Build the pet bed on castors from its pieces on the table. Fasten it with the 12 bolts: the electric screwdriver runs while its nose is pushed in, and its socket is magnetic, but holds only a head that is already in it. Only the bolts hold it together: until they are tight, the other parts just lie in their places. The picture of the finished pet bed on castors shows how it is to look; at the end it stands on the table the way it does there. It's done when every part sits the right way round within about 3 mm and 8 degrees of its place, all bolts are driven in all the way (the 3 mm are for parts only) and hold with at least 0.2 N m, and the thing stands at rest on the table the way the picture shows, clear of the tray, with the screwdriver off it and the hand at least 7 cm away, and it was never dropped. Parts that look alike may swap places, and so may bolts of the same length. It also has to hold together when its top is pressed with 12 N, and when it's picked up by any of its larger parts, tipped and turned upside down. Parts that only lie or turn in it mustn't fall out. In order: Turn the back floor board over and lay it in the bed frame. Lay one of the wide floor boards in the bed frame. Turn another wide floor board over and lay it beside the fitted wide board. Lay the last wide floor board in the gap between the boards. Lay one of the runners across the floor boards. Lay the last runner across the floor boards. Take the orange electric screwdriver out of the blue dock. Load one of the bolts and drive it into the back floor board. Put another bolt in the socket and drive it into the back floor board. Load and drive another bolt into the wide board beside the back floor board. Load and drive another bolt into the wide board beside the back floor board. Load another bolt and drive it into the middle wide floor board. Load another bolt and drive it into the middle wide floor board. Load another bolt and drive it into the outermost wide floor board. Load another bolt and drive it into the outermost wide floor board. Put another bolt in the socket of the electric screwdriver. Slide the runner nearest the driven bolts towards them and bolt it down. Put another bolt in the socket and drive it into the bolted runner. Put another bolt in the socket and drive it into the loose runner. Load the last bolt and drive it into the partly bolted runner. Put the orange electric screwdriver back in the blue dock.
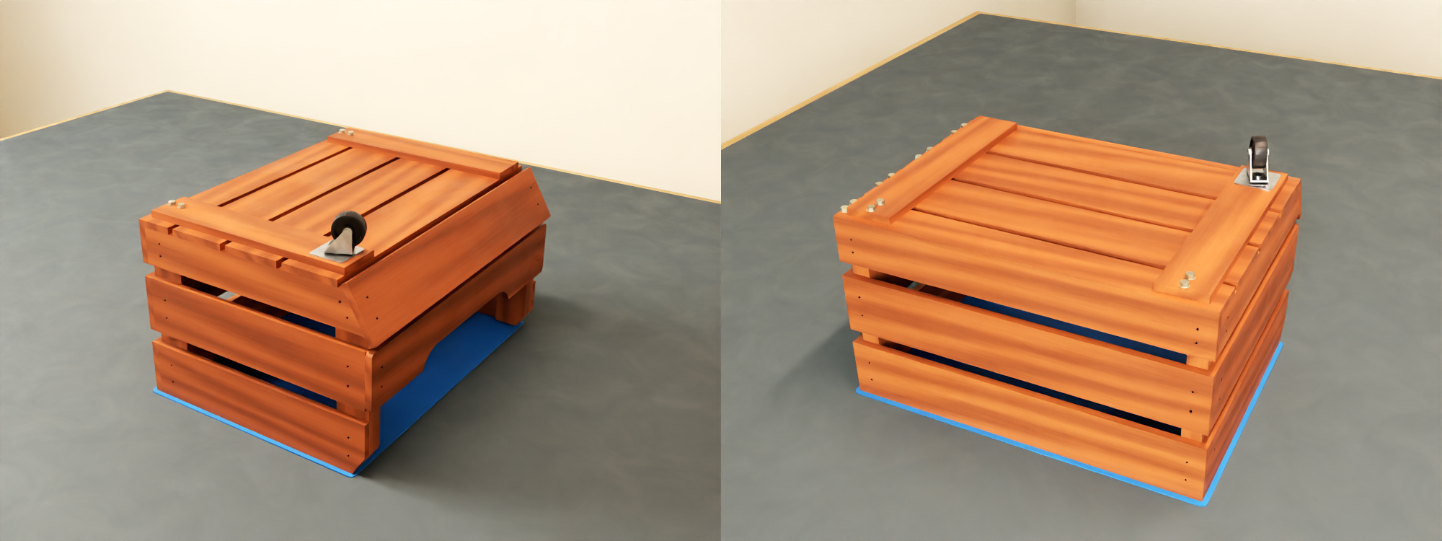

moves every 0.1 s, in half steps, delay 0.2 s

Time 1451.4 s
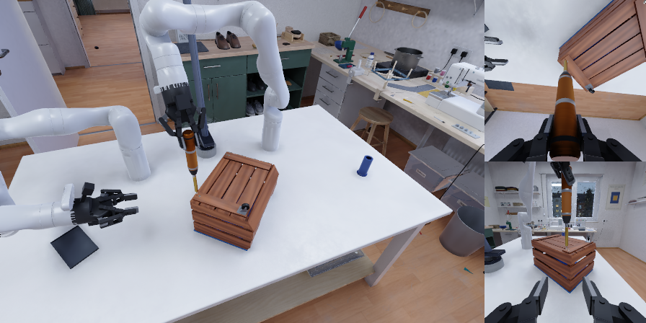C540 R419650381593515534534500406050e304598409 L465603395523588457589500547030e512541472

hold
hold
hold
hold
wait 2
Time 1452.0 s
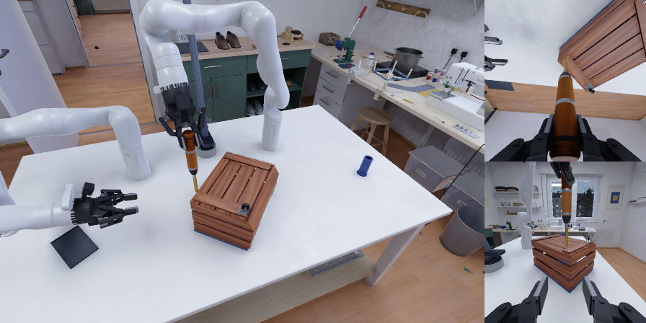C540 R419650381593515534534500406050e304598409 L465603395523588457589500547030e512541472

hold
hold
hold
hold
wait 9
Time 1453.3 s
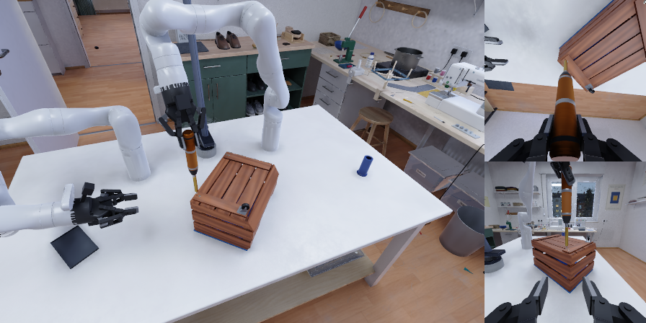C540 R419650381593515534534500406050e304598409 L465603395523588457589500547030e512541472

hold
hold
hold
hold
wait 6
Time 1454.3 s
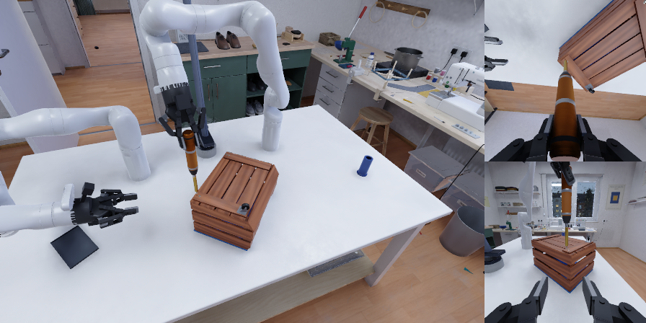C540 R419650381593515534534500406050e304598409 L465603395523588457589500547030e512541472

hold
hold
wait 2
L500500500
L498502500
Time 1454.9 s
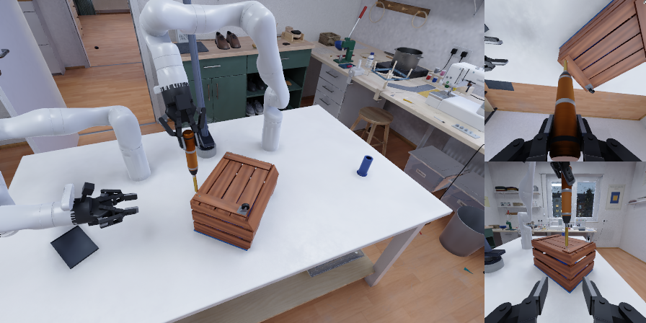C540 R419650381593515534534500406050e304598409 L465603395523588457589500547030e512541472

L498504502
L498506502
L500506500
L500502500
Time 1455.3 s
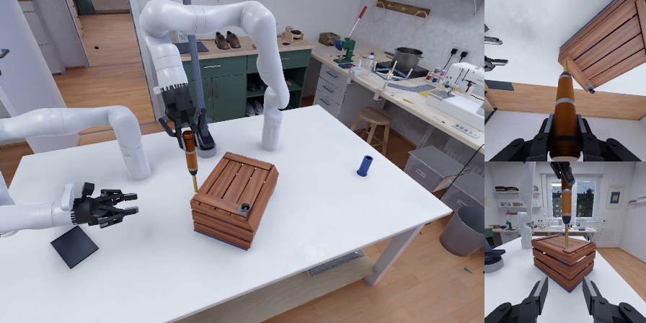C540 R419650381593515534534500406050e304598409 L465604395523588457589500547030e512541472

L500502500
L498502500
L498504498
hold
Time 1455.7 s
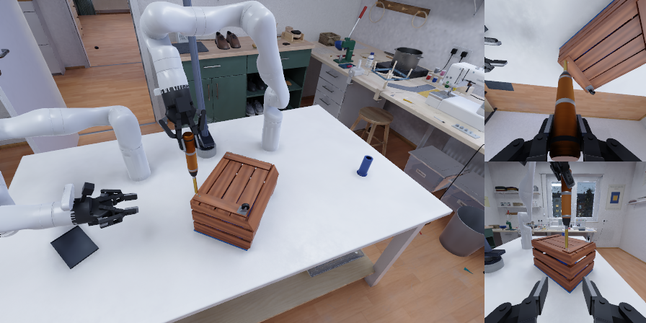C540 R419650381593515534534500406050e304598409 L465605395523587457589500547030e512541472

hold
hold
hold
hold
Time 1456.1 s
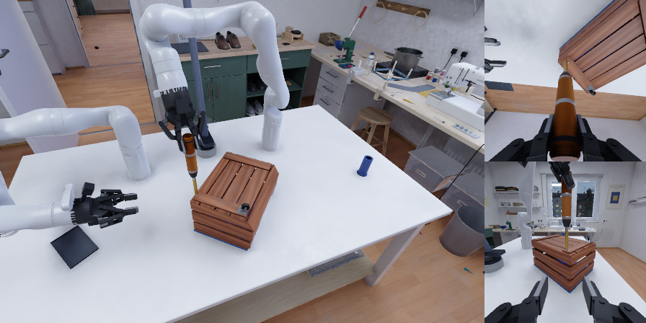C540 R419650381593515534534500406050e304598409 L464606395523587457589500547030e512541472

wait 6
L500500500
L500502500
L500502500
L500502500
L500504500
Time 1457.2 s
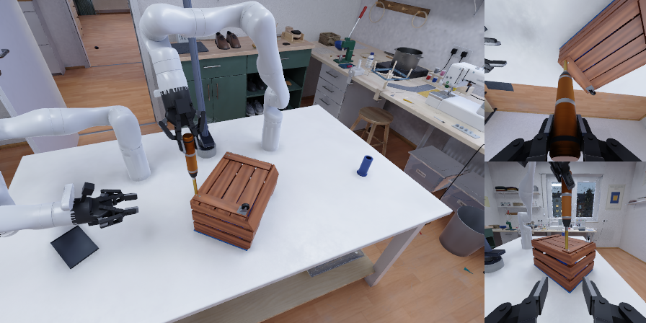C540 R419650381593515534534500406050e304598409 L464606395523587457589500546030e512541472

L500506500
L500504500
L500506502
L500510502
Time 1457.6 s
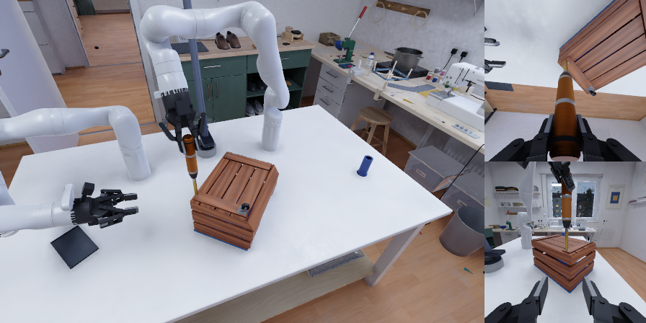C540 R419650381593515534534500406050e304598409 L465607395523587457588500547030e512541471

L500512502
L500514502
L500514502
L500514502
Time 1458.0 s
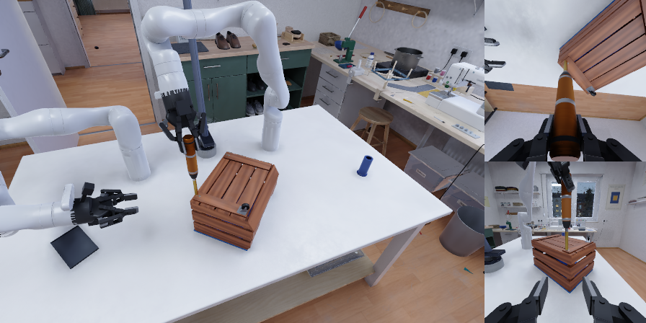C540 R419650381593515534534500406050e304598409 L465607395522587457588500547030e513541472

hold
hold
hold
hold
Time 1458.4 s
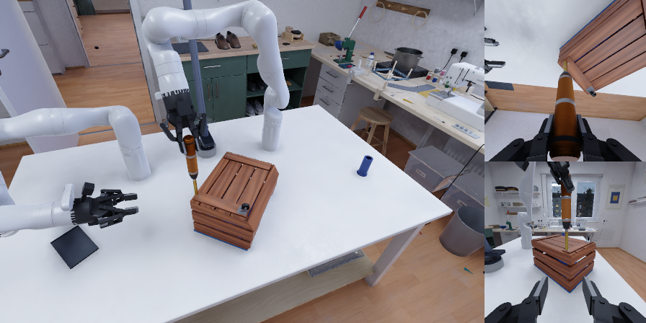C540 R419650381593515534534500406050e304598409 L465608395522587456588501547030e513540472

hold
hold
hold
hold
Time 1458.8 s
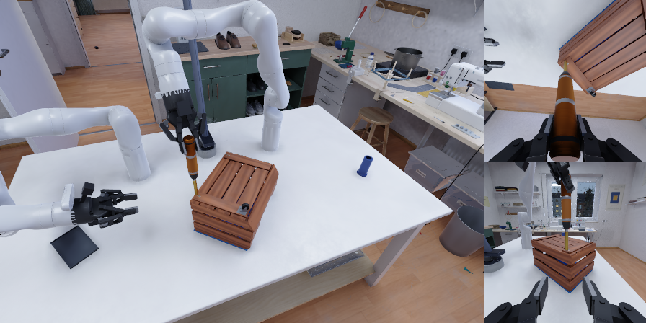C540 R419650381593515534534500406050e304598409 L465608395522587456588501547030e513540472

hold
hold
hold
hold
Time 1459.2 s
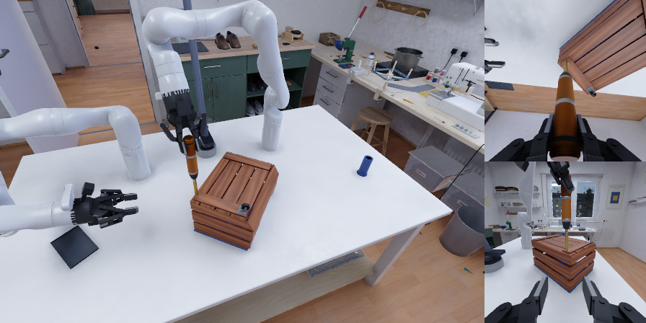C540 R419650381593515534534500406050e304598409 L465608395522587456588501547030e513540472

hold
hold
hold
hold
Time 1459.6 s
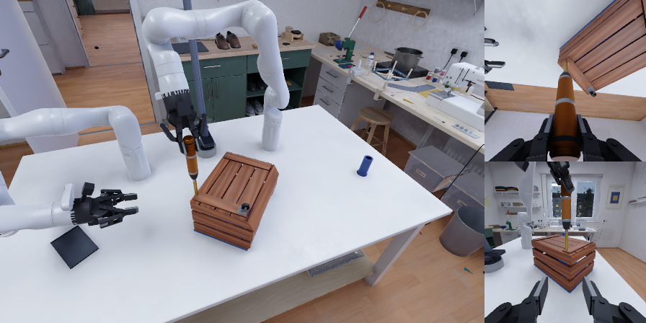C540 R419650381593515534534500406050e304598409 L465608395522587456588501547030e513540472

hold
hold
hold
hold
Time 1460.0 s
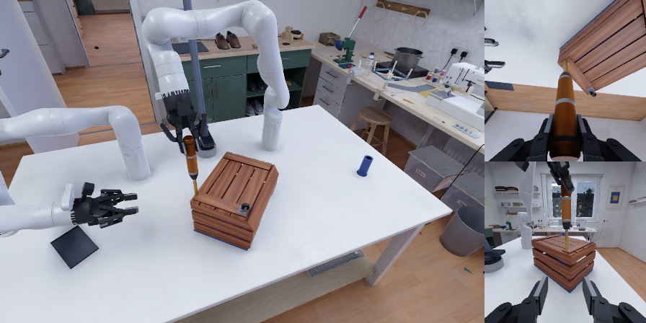C540 R419650381593515534534500406050e304598409 L465608395522587456588501547030e513541472

hold
hold
hold
hold
